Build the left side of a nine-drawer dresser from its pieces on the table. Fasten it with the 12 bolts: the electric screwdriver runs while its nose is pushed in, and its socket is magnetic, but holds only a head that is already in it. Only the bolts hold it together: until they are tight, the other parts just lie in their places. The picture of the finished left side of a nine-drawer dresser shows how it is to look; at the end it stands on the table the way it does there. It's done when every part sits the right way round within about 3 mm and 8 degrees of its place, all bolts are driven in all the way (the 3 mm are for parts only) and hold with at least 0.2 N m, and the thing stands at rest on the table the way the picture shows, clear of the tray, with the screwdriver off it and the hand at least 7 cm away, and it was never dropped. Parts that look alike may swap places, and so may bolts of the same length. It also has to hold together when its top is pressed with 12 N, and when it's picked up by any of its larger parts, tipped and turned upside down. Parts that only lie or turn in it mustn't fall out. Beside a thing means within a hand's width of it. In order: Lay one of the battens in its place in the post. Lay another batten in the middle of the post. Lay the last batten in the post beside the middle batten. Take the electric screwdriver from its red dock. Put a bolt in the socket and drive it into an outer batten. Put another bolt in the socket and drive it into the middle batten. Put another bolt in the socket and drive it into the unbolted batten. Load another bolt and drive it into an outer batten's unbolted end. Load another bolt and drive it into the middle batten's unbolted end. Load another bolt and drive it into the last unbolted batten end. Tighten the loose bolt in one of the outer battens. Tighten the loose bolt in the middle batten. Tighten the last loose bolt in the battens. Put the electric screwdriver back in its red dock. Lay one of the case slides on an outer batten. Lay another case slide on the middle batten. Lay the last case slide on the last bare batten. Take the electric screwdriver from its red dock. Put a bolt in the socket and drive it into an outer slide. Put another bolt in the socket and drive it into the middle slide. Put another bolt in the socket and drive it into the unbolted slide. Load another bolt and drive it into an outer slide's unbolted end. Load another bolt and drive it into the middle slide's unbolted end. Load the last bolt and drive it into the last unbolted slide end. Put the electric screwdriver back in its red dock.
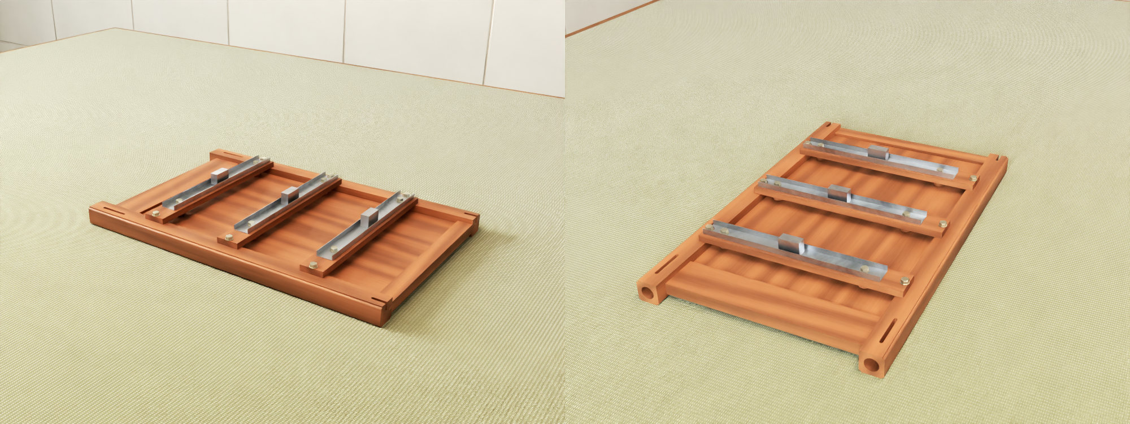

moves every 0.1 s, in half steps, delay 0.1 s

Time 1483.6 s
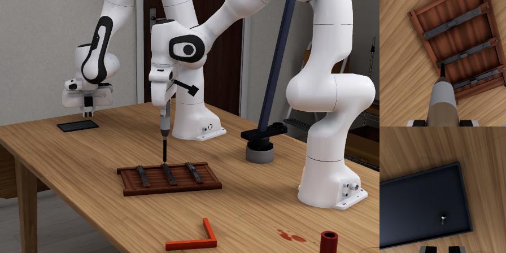C518 R402685842500600500598500521011e464542823 L485643721501600500480500402032e586536694

R499512498500510500500
R499510498500504500500
hold
hold
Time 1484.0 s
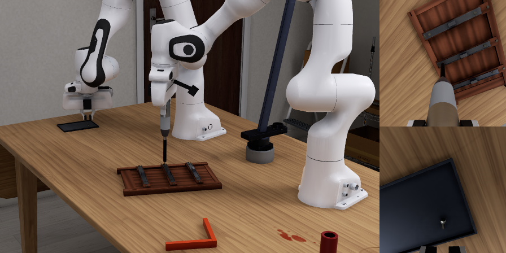C518 R402687841500600500599500514011e462543823 L485643721501600500480500402032e586536694

hold
hold
hold
hold
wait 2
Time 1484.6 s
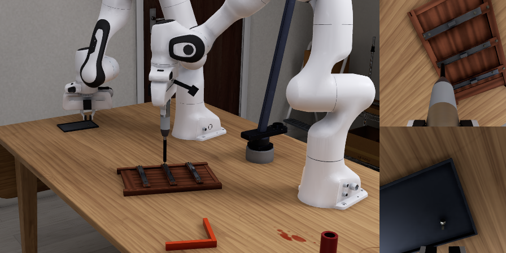C518 R402687841500600500599500514011e462543823 L485643721501600500480500402032e586536694

hold
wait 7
R500502500
R500508500
R498514499500502500500
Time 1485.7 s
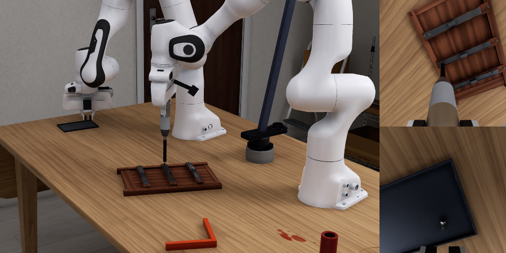C518 R402688841500600500599500514011e461544823 L485643721501600500480500402032e586536694

R499520498e479514492
R501522498500502500500
R502520501
R501514502
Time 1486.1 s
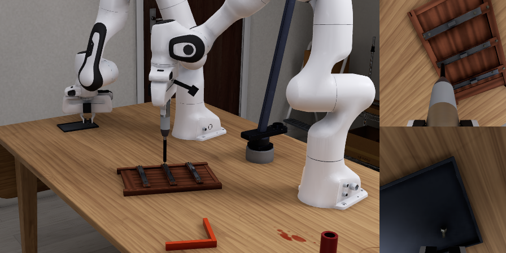C518 R402692841500600500599500513011e457546822 L485643721501600500480500402032e586536694

R500510500
hold
R501504498
R500504500
